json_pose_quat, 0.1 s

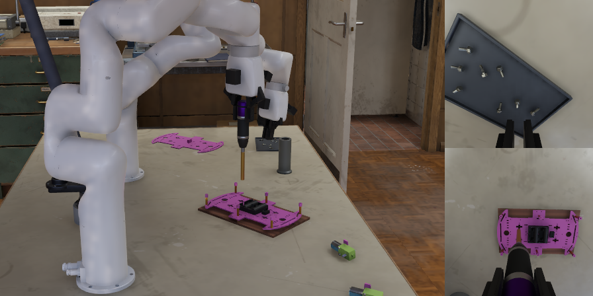R 402 61 268, -1 -1 -100, 69 -72 0, 31. L 549 575 58, -18 -11 -98, 53 -85 0, 10. Camera 208 -1636 709, 8 95 -30, 100 -8 0
{"right": {"position": [0.402, 0.061, 0.268], "rotation": [0.002, 0.927, 0.375, -0.007], "gripper": 0.031}, "left": {"position": [0.549, 0.575, 0.058], "rotation": [0.028, 0.956, 0.275, -0.101], "gripper": 0.010}}

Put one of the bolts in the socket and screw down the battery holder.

{"right": {"position": [0.402, 0.061, 0.269], "gripper": 0.019}, "left": {"position": [0.548, 0.575, 0.055], "rotation": [0.028, 0.957, 0.271, -0.101]}}
